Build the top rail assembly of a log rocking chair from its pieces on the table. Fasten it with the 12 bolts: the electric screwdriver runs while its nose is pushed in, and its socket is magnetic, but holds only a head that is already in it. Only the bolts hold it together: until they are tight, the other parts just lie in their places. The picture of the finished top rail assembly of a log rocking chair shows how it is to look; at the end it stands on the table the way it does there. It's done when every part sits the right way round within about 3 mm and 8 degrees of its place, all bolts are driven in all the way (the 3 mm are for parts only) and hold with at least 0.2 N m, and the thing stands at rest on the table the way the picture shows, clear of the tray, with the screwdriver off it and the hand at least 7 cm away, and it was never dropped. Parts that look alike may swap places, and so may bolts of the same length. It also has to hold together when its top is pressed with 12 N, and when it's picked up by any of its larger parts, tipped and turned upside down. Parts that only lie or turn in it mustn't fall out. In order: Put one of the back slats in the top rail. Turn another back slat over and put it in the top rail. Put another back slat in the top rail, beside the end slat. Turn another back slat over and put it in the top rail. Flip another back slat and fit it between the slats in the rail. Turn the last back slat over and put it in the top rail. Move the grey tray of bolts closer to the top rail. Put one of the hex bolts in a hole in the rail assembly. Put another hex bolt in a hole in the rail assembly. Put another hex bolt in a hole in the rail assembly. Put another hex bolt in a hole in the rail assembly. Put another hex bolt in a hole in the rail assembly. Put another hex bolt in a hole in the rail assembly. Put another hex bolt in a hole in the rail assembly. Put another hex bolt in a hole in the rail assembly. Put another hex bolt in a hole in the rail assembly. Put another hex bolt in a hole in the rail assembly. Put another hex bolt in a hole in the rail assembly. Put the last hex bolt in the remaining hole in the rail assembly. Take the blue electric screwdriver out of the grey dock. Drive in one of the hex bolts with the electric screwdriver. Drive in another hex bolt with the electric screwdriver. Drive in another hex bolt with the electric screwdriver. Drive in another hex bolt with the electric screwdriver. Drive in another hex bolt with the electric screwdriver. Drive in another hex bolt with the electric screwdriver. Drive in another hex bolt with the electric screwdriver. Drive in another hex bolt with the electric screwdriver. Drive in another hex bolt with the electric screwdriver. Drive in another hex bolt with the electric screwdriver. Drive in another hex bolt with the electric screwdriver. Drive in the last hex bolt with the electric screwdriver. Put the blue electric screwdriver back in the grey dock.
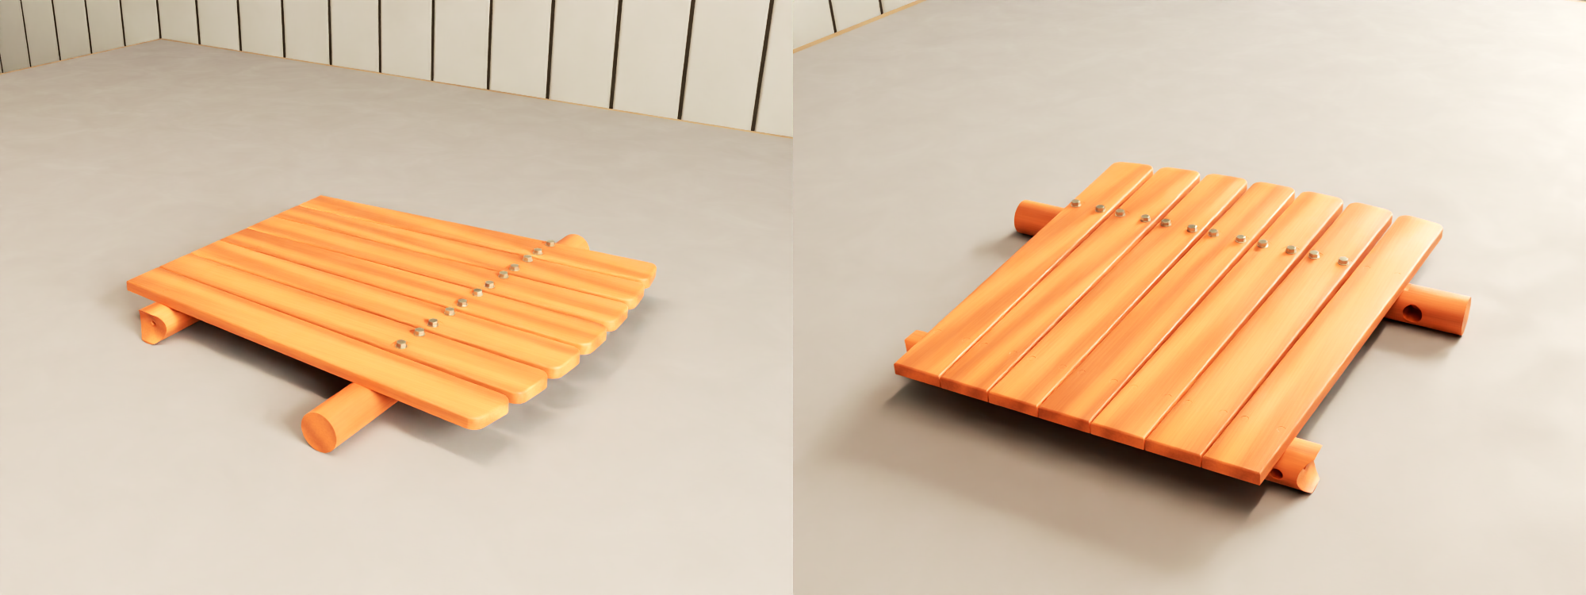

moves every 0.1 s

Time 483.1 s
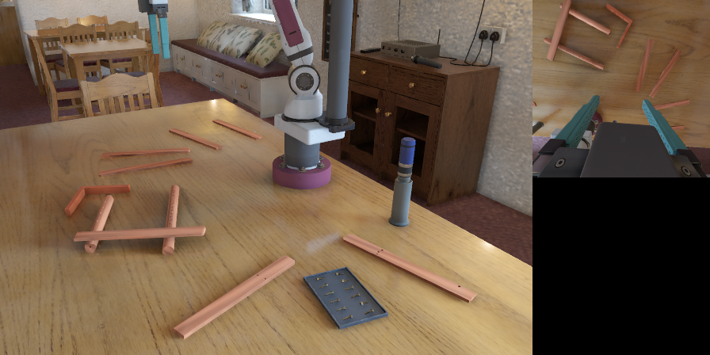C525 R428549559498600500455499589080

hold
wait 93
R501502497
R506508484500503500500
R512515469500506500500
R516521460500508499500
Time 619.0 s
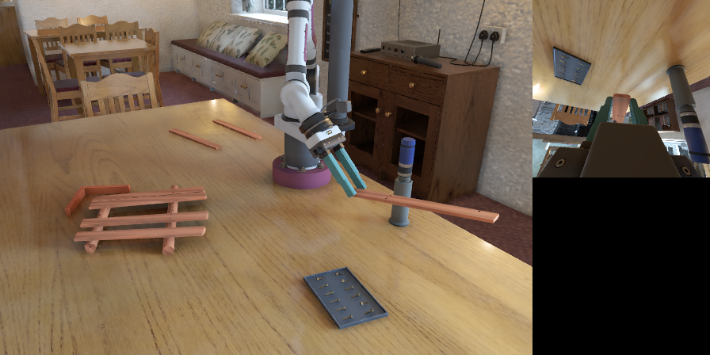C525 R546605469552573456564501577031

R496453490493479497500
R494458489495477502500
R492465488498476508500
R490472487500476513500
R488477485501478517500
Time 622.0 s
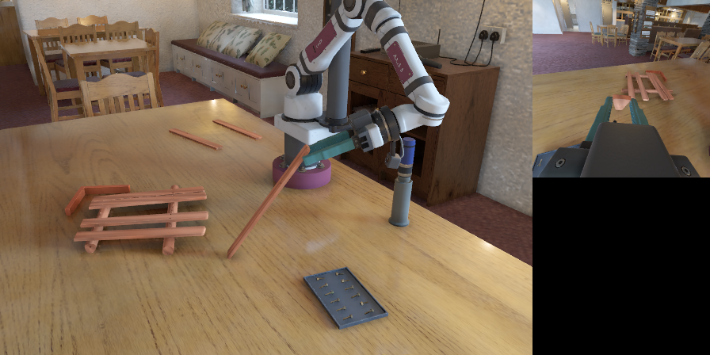C525 R521585459408538497498501600031

R542541503501500475500
R539544503501500473500
R537547502501499471500
R534550501501499471500
R529552501501500470500
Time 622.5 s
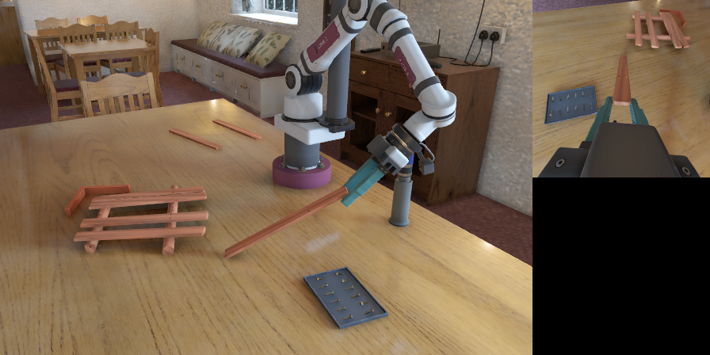C525 R539609460434575498498500600031

R524552502501500469500
R518547502501500472500
R511539500501500477500
R506530499500500481500
R504524500500500485500
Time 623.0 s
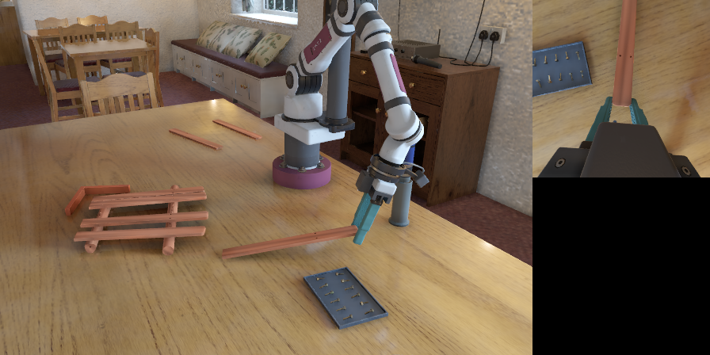C525 R545630460469595500498500600031

R502520500500500487500
R501518500500500488500
R501514500500500490500
hold
hold
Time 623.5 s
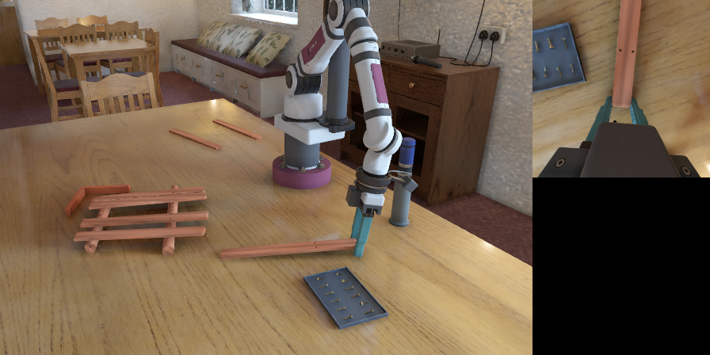C525 R545637460484599500497500600031

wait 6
R499501500500500500515
hold
hold
hold
hold
hold
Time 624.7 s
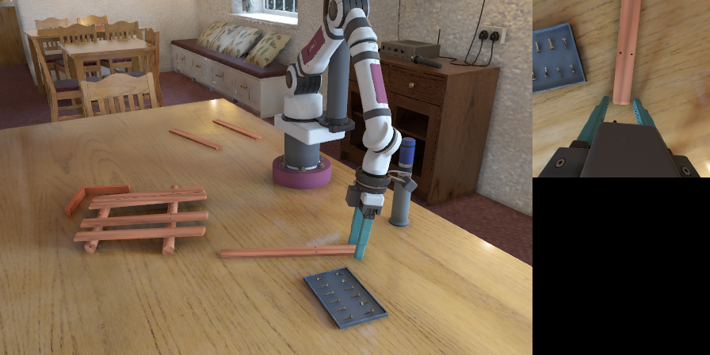C525 R545637460484599500497500600045

hold
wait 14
R498495501
R494487501
R483486499500500498500
R470491498500500497500
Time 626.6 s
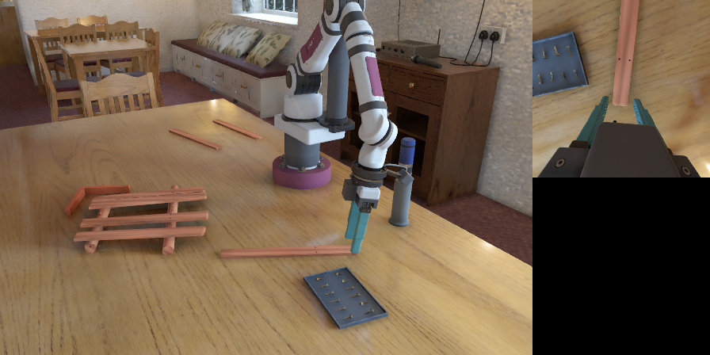C525 R541633460486599500497500600046

R460496498501500496500
R456499499501500495500
R456500499500500495500
R459500499500500496500
R466501498500500497500
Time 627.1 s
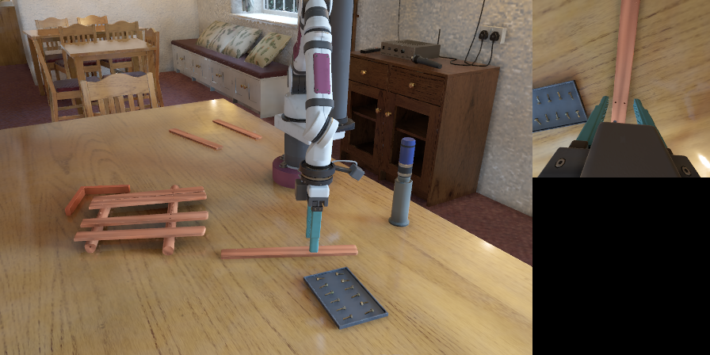C525 R519632460495600500497499600046

R472502498500500498500
R480502499500500499500
R488503500
R494503500500500500500
hold
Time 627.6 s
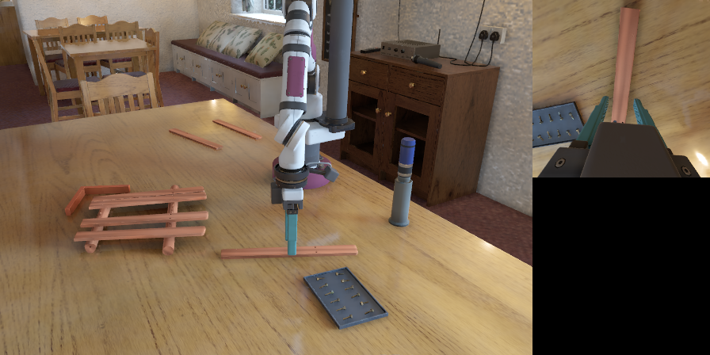C525 R510634459498600501497499600046

hold
hold
hold
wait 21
R500501500
R501503500
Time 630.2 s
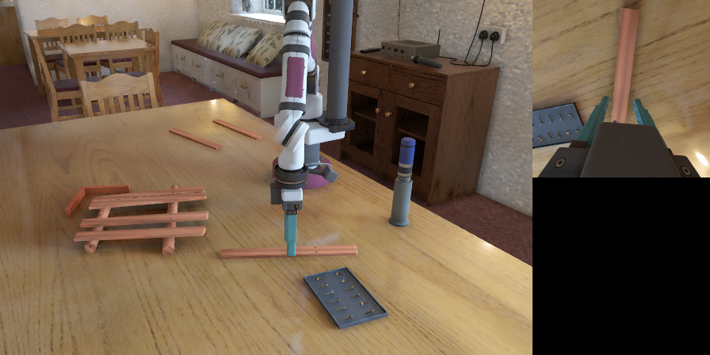C525 R510634459498600501497499600046

R501506500
R501507499
R501505499
R501503500
hold
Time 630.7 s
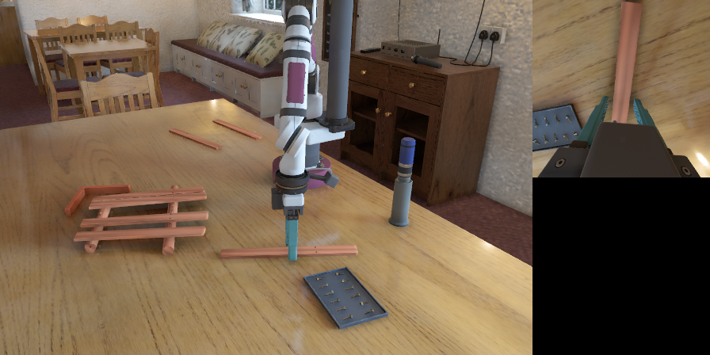C525 R510637459498600501497499600046

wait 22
R500500500500501500460
R500500500500501500460
R500500500500500500460
hold
R500500500500500500468
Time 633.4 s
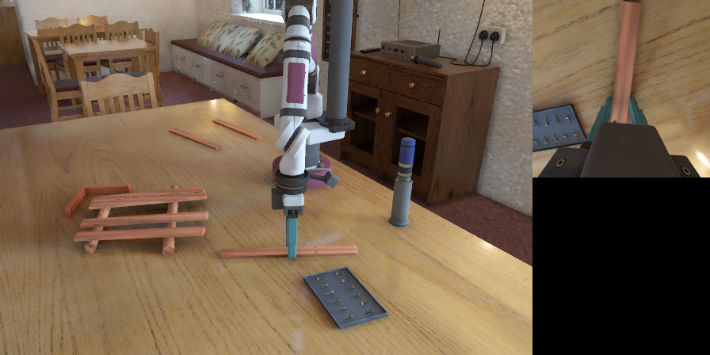C525 R510637459498600500498499600029

hold
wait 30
R500496500
R500487500
R496480502
R485476506501499500500
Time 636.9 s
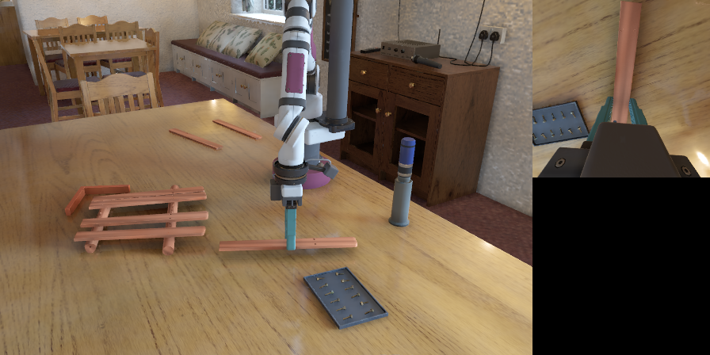C525 R509631460498600500498500600029

R472477512
R461484517
R454492520500499501500
R452497520500498501500
R451498520501498501500
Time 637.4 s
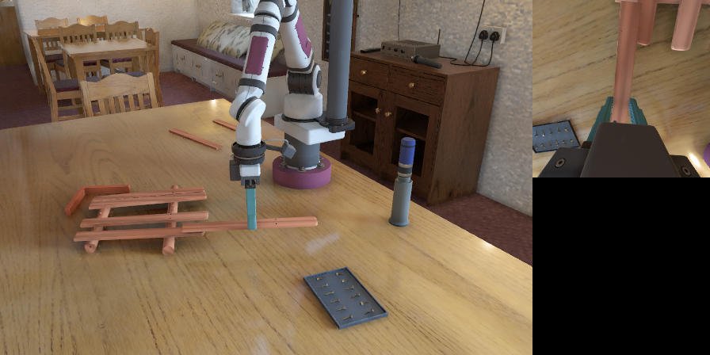C525 R487624469499600500495500600029

R450499521501498502500
R450499521
R451499521501498502500
R452500521
R452499522500498501500
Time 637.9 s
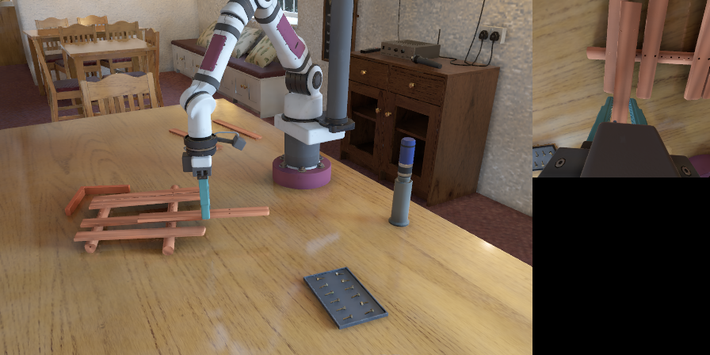C525 R461624480498600500492500600029

R451499523
R451499523501499502500
R451499522501499502500
R453500522501498501500
R458501519
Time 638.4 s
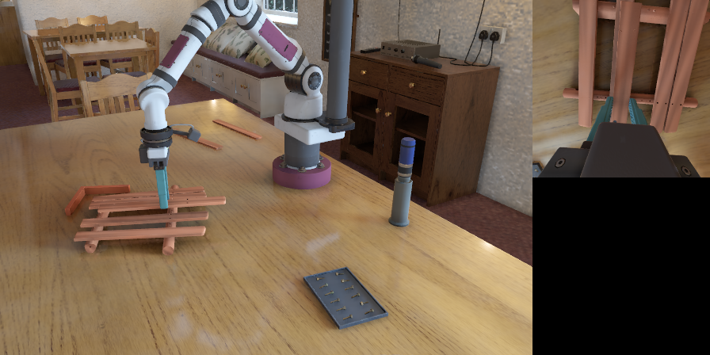C525 R436623492498600500489499599029

R466504515
R475508511
R485512506
R493512502500499501500
R498507500
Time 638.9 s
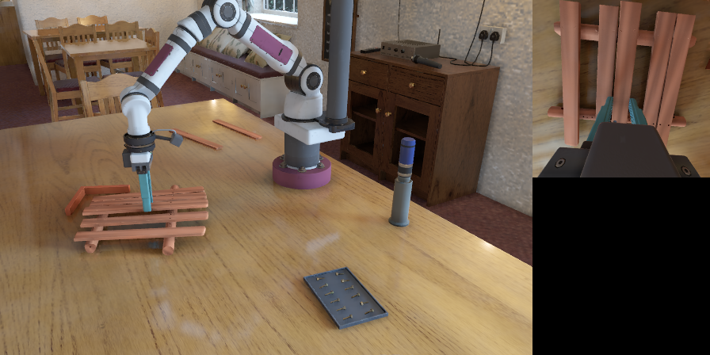C525 R426628495497600501489499599029

hold
hold
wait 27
R501501499499501501500
R501502499
R500504500500500500500
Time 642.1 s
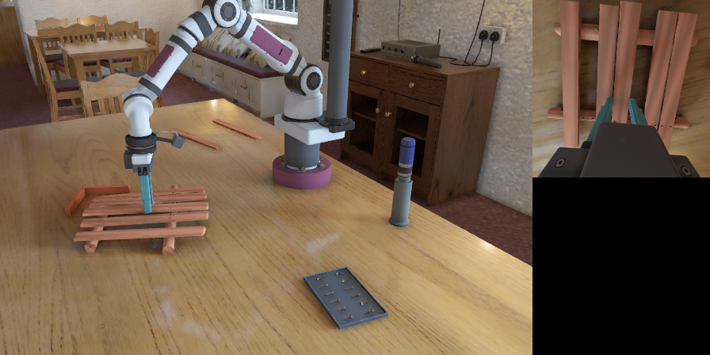C525 R427629495496600500489500599029

R500504500
R500504500
hold
hold
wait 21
R500500499500500500514
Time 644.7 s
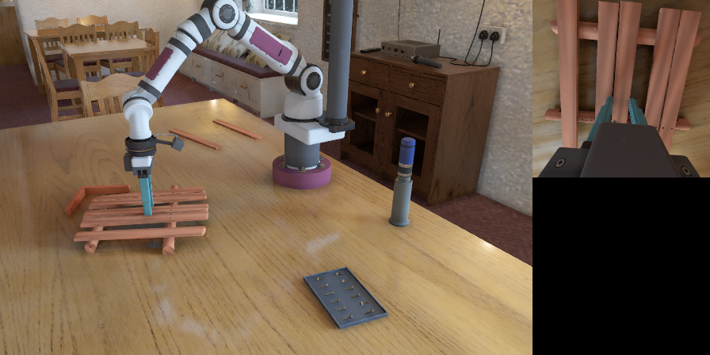C525 R426630495497600500489499599029

R500500499500500500508
R500500500
hold
hold
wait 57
R500498501500500500540
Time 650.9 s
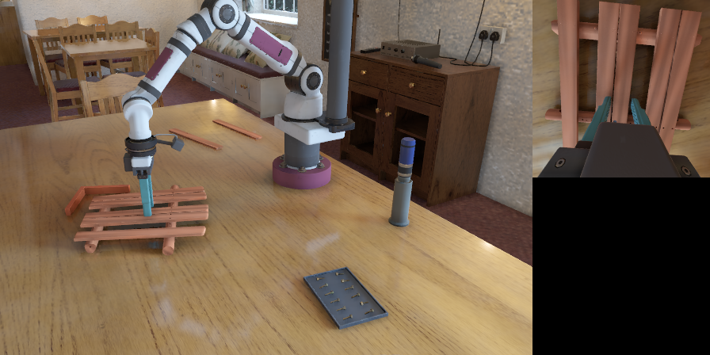C525 R426630495497600500489499599037

R501490503500499500540
R502482508500499500540
R502482523500498500532
R502487539500496499500
R502493548501495499500
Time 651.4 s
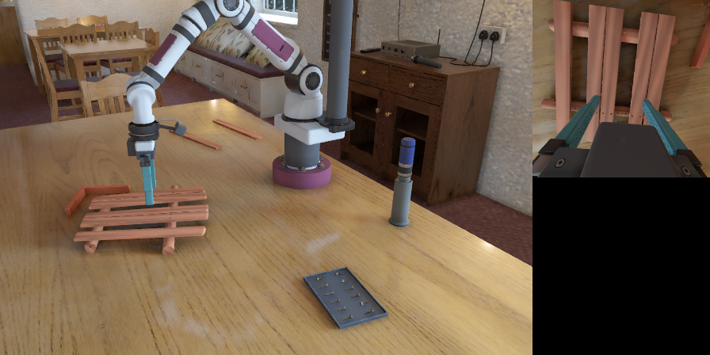C525 R427623505497600499485500599080

R502497552501495499500
R502499555502494498500
R501500557502493498500
R501501557502493499500
R501500555502493499500
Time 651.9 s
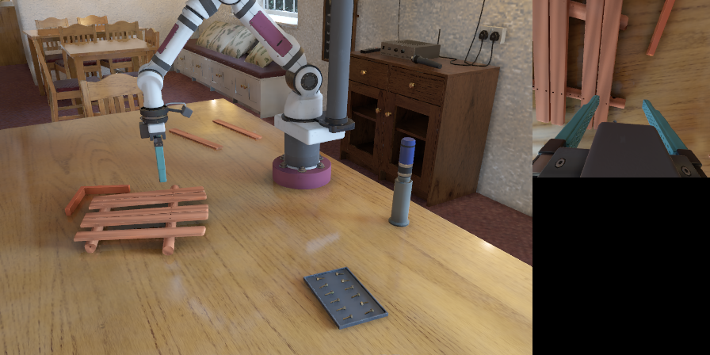C525 R427622533498600500474500597080

R502500554502493499500
R502499555502493499500
R502499556502493498500
R502500556502492498500
R503500554502492499500
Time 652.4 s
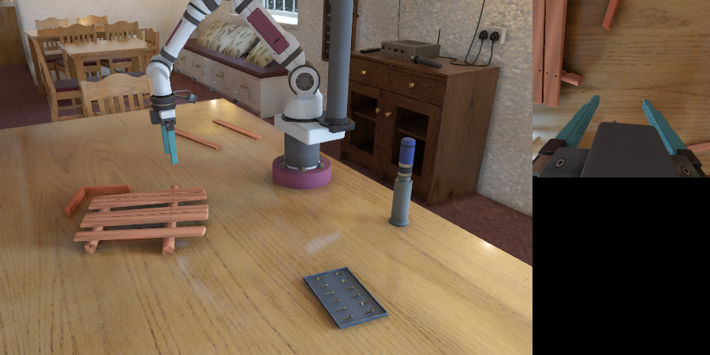C525 R428622562501600500461500592080

R502500553503492499500
R502499553503492499500
R503499553502492499500
R503499554502492499500
R502499555502493499500
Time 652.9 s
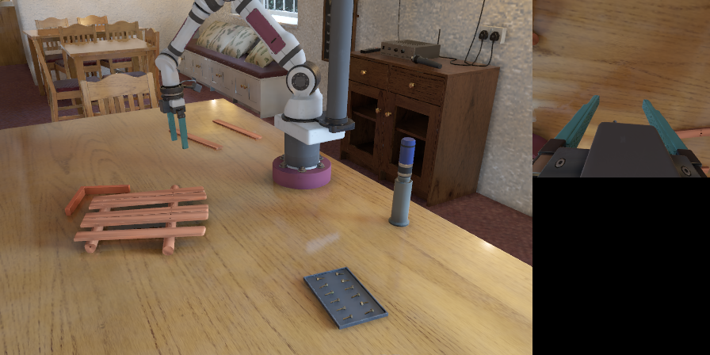C525 R429621590502600502448499585080

R501499556502493499500
R501499557502493499500
R502500556502493499500
R503501555502494499500
R502500554502495499500
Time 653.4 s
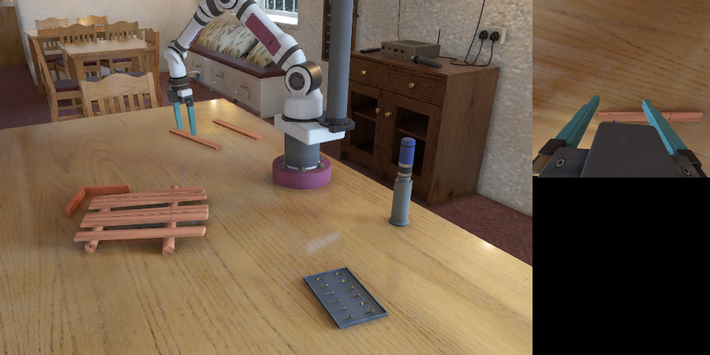C525 R430621619504600503438500578080

R501499552502495499500
R501499546502495500500
R501499537502497500500
R500499522
R500500508
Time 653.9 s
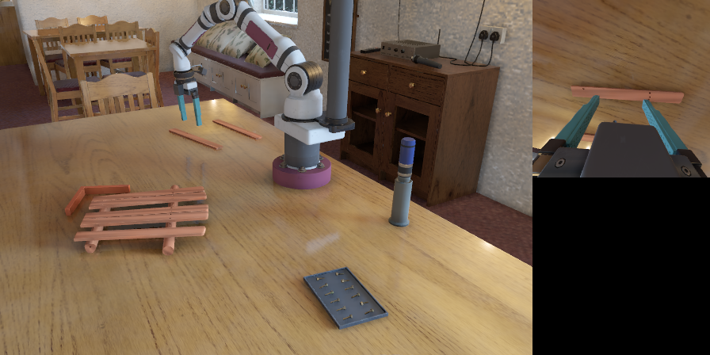C525 R431620639505600505433500574080

hold
hold
hold
hold
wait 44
R500500500500500500466
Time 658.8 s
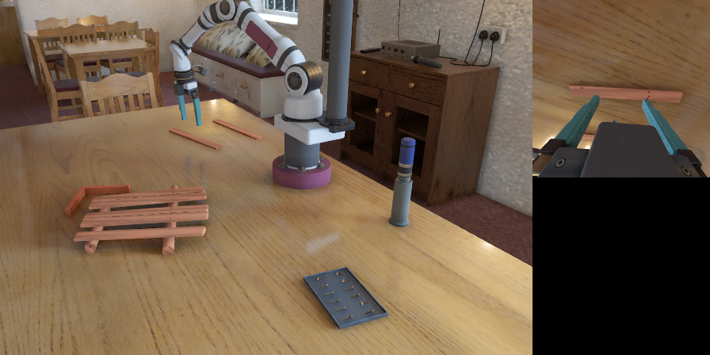C525 R431620639505600506433499574080

R507503494500509501500
R516506487500523504500
R520507484500532505500
R521507483500535505500
R520506484500536505500
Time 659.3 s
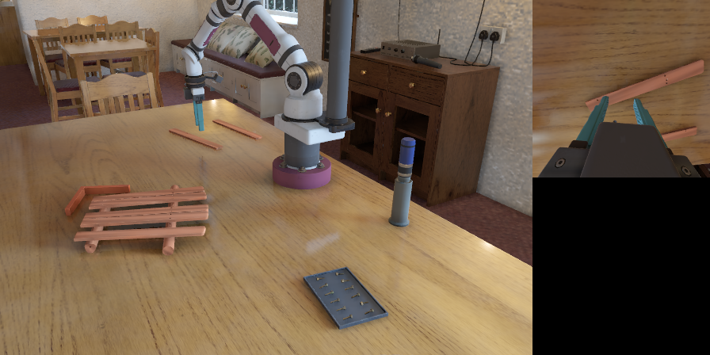C525 R441623633499600505476494597046

R518506485500537505500
R517507486499537505500
R517508486499536505500
R517510486499536505500
R517512486500537505500
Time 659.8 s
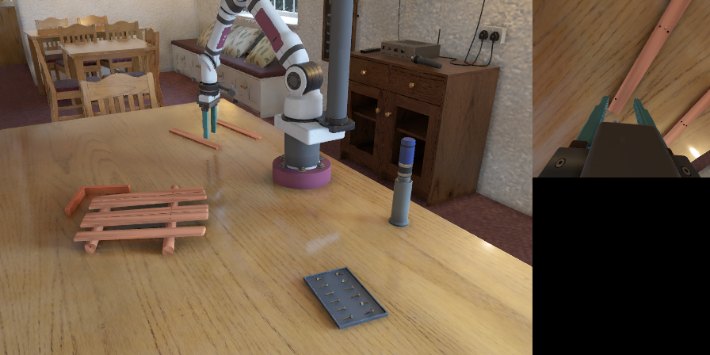C525 R452628626493599508543496590046

R516514487500533504500
R513515489500527504500
R508514494499518503500
R503511498499509501500
R501509500500503500500
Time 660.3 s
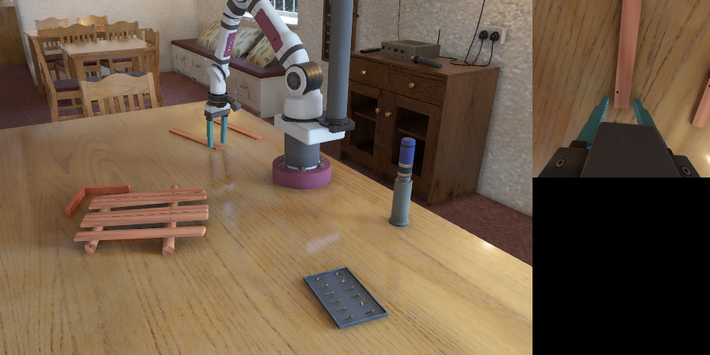C525 R458635622491599511572499569046

R500508500500501500500
R500506500
hold
hold
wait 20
R500500500500500500460
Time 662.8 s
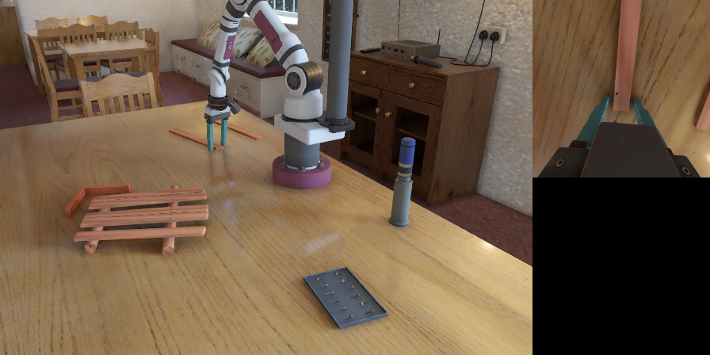C525 R458637622491599511572499569046

R500500500500500500460
R500500500500500500460
R500500500500500500469
hold
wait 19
R500488500
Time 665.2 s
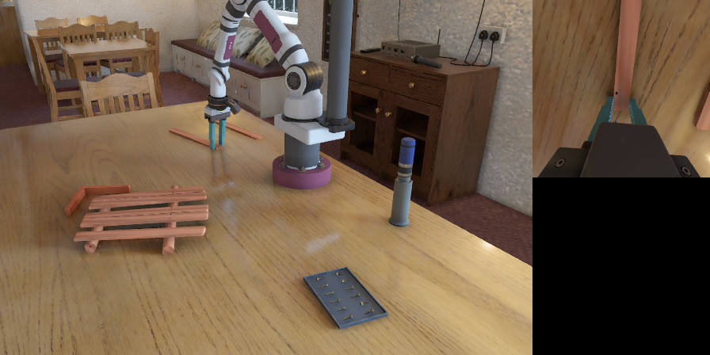C525 R458637622491599510572499569028

R500472500
R500462500497501499500
R500459499493503499500
R500456496487505498500
R498454493481507497500
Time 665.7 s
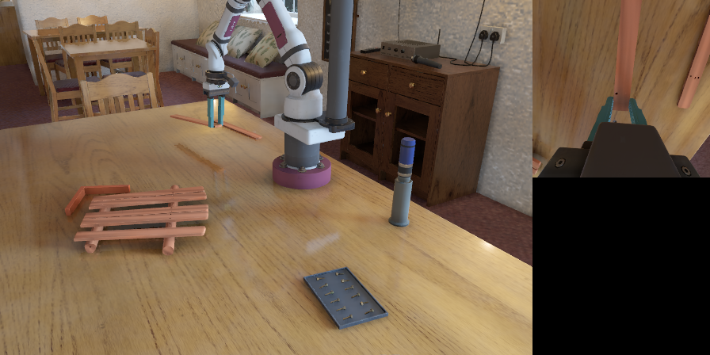C525 R458616621493600498576506564028

R494453490477509497500
R491452487474510497500
R488453484472510497500
R486454481471510497500
R482455478469512497500
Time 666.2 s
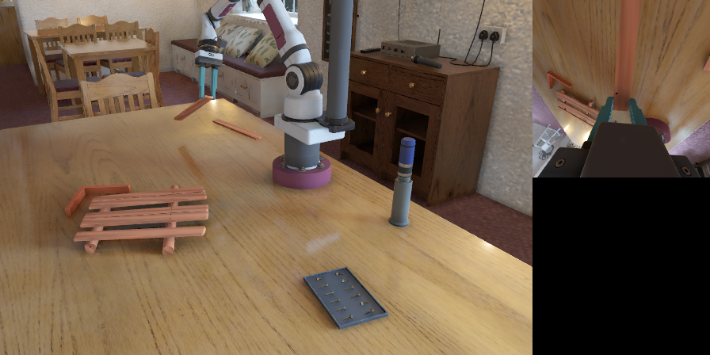C525 R453592613495588453587527541028

R477454475466513496500
R473455473465513496500
R470455472464514497500
R468458471464514497500
R465461471464514496500
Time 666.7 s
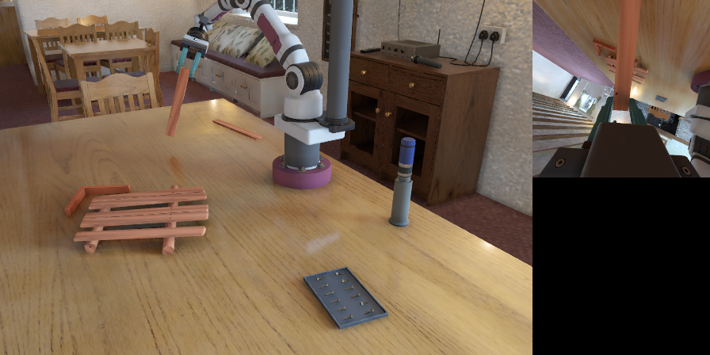C525 R439570598484545412595532499028

R461464470464514496500
R459467469465514496500
R457475468466513496500
R455483468468513496500
R457496471472512496500
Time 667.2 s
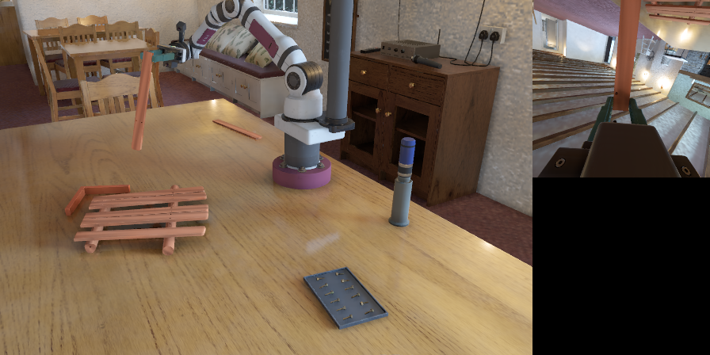C525 R417558579464491407592513463028

R463509474476511496500
R475521484482508497500
R488528495489505498500
R497530501494503499500
R501530504
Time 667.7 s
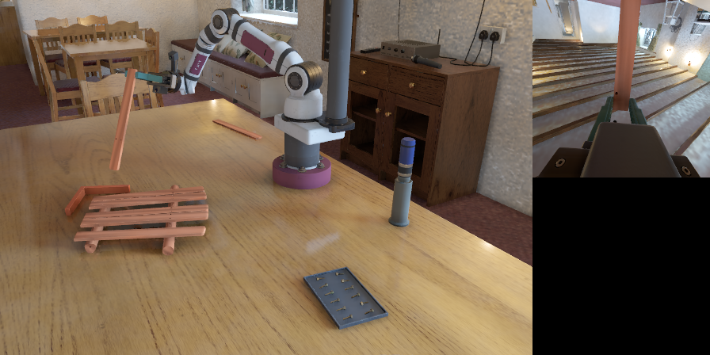C525 R409570574455470416588499453028

R506530511504500497500
R510530519509500495500
R516529528515500492500
R521530536521500489500
R523535538526500486500
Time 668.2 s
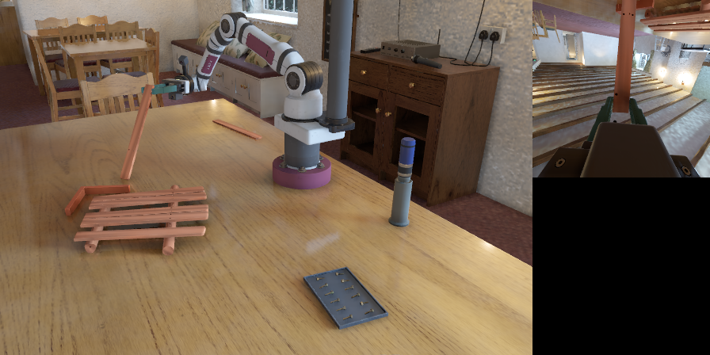C525 R417585588453497412588499453029

R521537538527501485500
R520541536529501484500
R520545535531500482500
R517549533533500481500
R514551530534500481500
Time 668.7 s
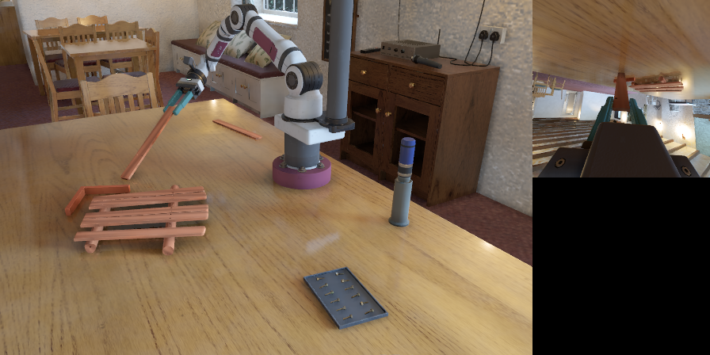C525 R427606607461555426588498452028

R512552526535500481500
R511553521535500481500
R508547515532500482500
R506538510527499485500
R504529506521499489500
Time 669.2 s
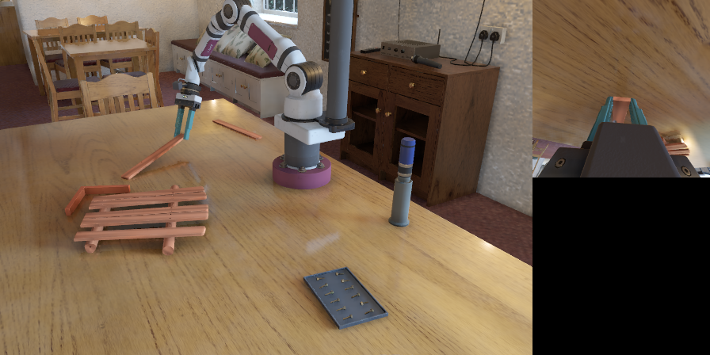C525 R431629615483592466587498451029

R503522504517500491500
R502519502516500491500
R501519501515500491500
R500514500511500494500
hold
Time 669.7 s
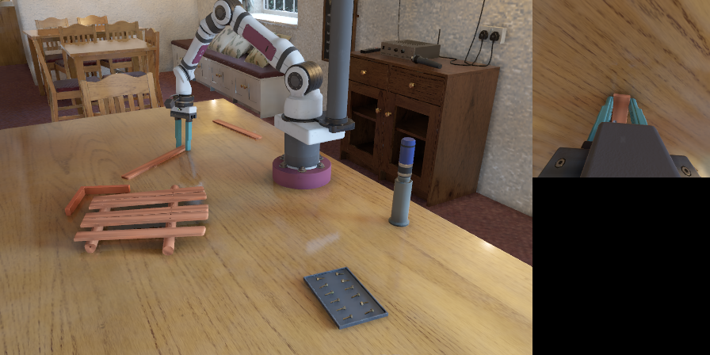C525 R431637615495599489587499450028

hold
R500501500500499500500
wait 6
R500501500500500500518
hold
hold
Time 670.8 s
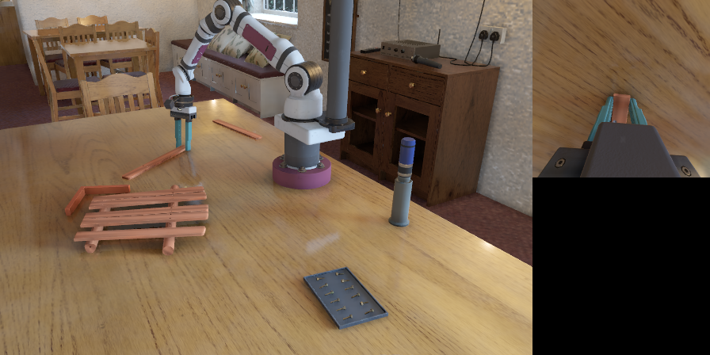C525 R431637615495599489587499451030

hold
hold
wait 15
R500500499
R499493497
R496487492
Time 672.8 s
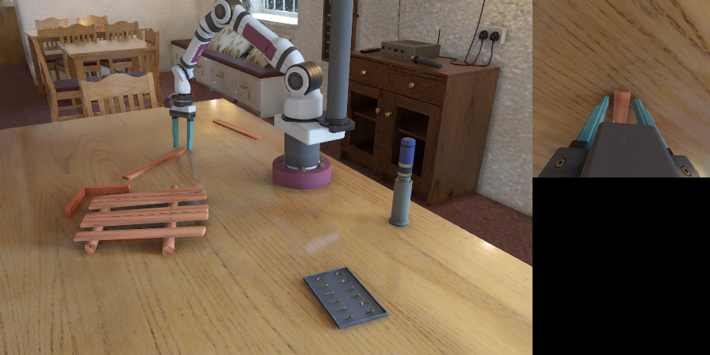C525 R431635615495599489587499451046

R490487482502500499500
R484492471503500498500
R480497464504500497500
R479499462504500497500
R480500463504500498500
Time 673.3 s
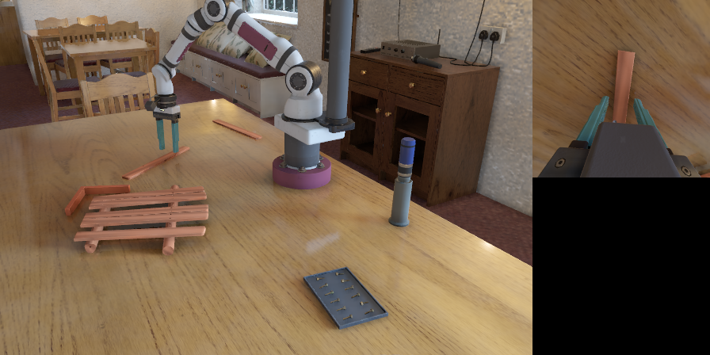C525 R421632598499600496587499450046

R481500465504500498500
R484501471503500499500
R488501478502500499500
R492502485
R495503491
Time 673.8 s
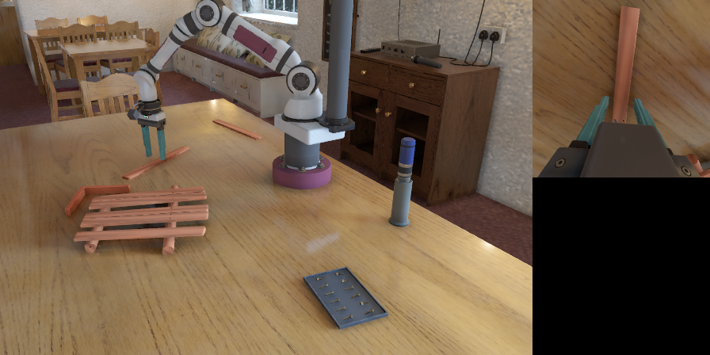C525 R415633585502600501587499450046

R498502495
hold
hold
hold
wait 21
R500501501
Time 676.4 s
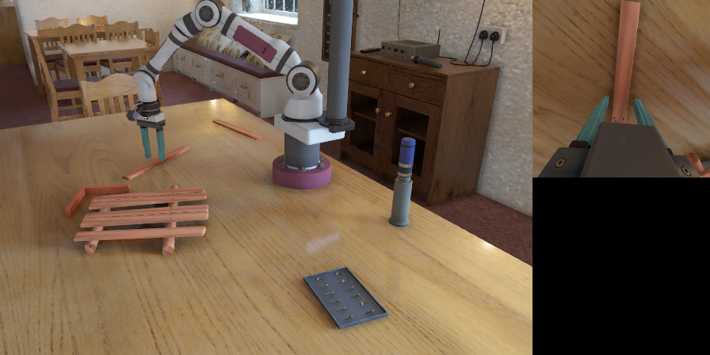C525 R414633584502600501587499450046

R501504502
R502506503
R502506503
R502506503
hold
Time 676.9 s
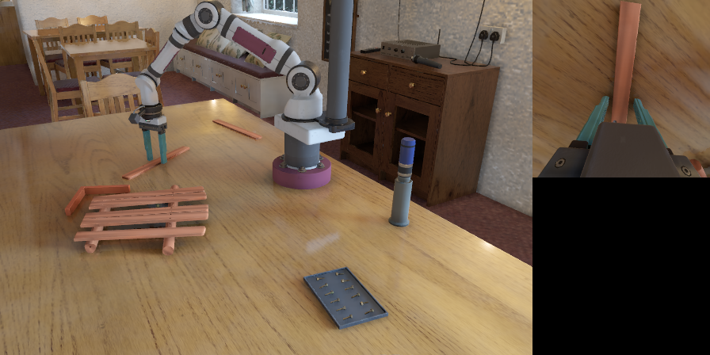C525 R415636586502600501587499450046

hold
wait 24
R500501500500501500460
R500501500500501500460
R500500500500500500460
R500500500500500500460
